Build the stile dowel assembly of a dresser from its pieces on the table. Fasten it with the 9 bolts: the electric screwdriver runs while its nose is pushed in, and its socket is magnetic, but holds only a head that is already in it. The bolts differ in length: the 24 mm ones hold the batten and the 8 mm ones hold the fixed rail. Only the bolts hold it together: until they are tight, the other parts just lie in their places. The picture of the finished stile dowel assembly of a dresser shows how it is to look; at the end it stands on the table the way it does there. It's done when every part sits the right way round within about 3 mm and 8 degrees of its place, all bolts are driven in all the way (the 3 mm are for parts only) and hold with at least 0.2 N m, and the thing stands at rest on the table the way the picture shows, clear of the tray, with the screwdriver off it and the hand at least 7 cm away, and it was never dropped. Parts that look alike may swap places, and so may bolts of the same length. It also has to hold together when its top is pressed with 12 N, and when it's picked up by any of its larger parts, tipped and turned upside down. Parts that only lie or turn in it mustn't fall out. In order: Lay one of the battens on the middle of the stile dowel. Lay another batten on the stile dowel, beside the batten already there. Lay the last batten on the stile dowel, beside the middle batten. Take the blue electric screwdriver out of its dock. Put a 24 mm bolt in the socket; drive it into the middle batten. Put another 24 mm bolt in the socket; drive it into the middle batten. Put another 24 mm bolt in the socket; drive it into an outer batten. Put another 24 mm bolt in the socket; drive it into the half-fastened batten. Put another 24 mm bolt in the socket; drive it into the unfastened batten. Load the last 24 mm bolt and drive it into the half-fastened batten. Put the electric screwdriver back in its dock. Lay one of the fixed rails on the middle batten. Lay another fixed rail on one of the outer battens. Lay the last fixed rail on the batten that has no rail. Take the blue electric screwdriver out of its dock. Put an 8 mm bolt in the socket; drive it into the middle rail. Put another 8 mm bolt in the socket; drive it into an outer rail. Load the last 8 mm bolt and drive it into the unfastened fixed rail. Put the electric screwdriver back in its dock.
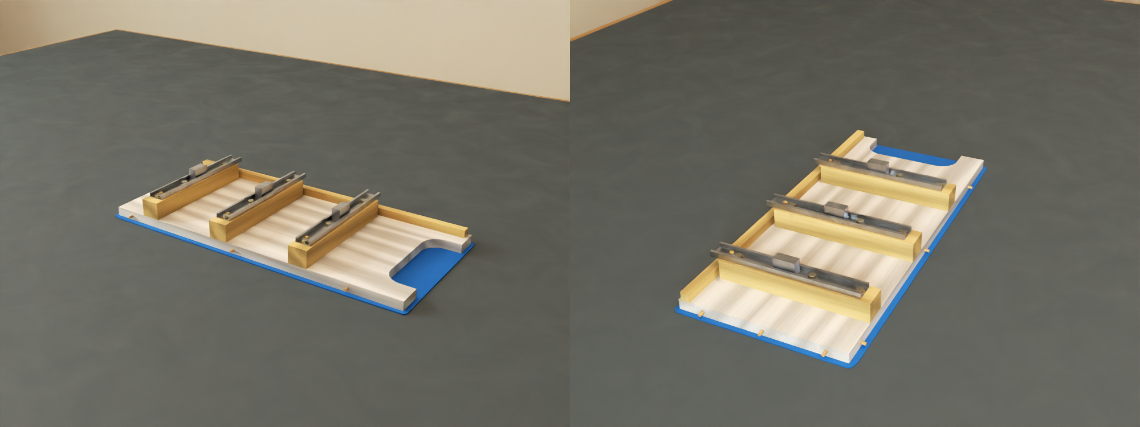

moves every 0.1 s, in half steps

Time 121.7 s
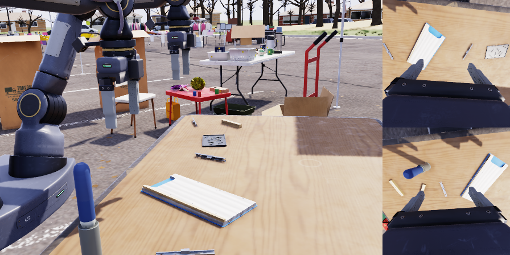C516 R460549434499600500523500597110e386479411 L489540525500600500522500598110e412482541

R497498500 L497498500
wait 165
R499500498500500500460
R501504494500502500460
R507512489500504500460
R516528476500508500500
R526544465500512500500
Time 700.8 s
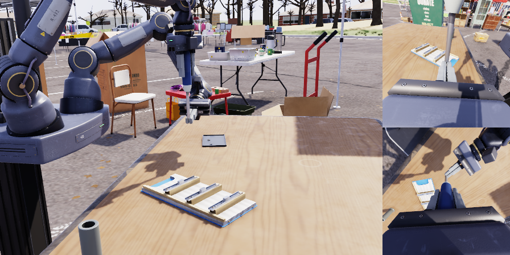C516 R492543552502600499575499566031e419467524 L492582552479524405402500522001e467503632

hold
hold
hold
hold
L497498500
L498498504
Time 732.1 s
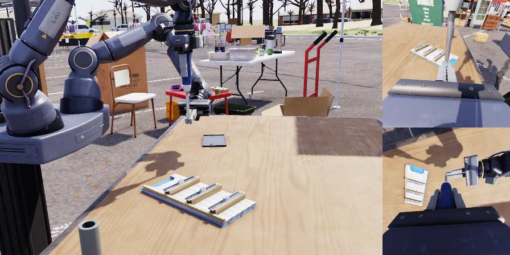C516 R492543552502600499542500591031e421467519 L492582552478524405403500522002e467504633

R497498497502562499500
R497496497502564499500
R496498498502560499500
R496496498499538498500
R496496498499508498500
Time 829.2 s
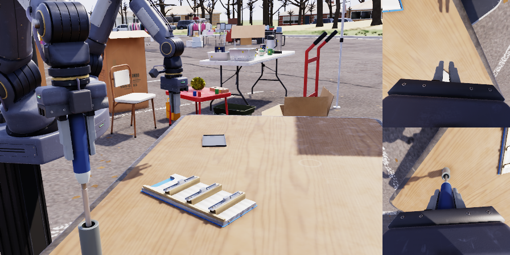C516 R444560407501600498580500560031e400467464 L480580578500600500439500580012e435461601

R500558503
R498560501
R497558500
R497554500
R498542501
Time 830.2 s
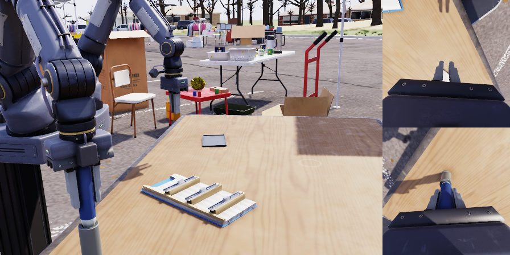C516 R444582407501600498580500561031e407475458 L480580578500600500439500580012e435461601

R500500503
R500498503
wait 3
R500500503500502500529
hold
hold
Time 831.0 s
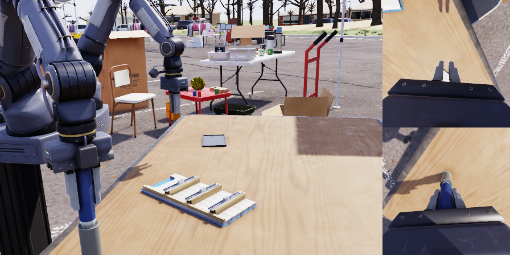C516 R444583407500600498580501560031e408476458 L480580578500600500439500580012e435461601

hold
hold
hold
R498496501
R498488501
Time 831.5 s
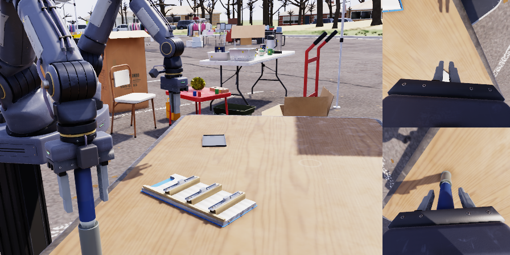C516 R444583407501600498580500560060e407476458 L480580578500600500439500580012e435461601

R498476501
R497454503
R497432503
R500416503
R500414503
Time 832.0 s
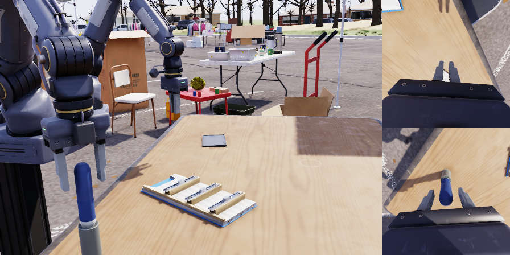C516 R444572407501600498580500560060e403470461 L480580578500600500439500580012e435461601

R498416501
R497418500
R497436500
R500456503
R500476503
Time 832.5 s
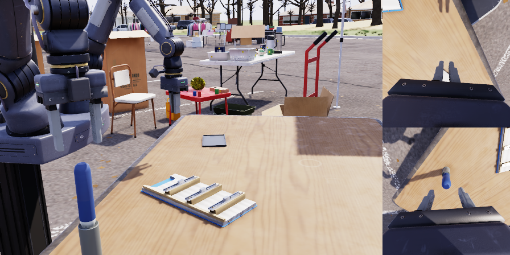C516 R444553407501600498580500560060e398466465 L480580578500600500439500580012e435461601

hold
hold
hold
hold
hold
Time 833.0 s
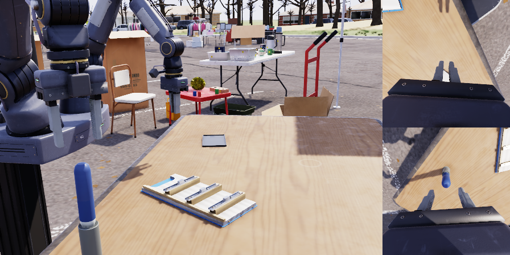C516 R444552407501600498580500560060e398466465 L480580578500600500439500580012e435461601

hold
hold
hold
hold
hold
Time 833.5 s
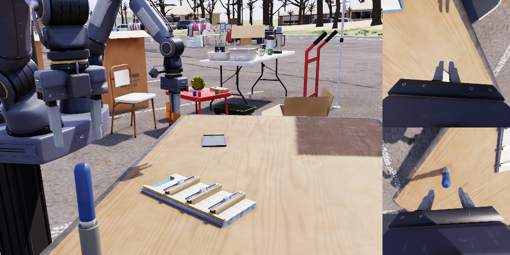C516 R444552407501600498580500560060e398466465 L480580578500600500439500580012e435461601

done
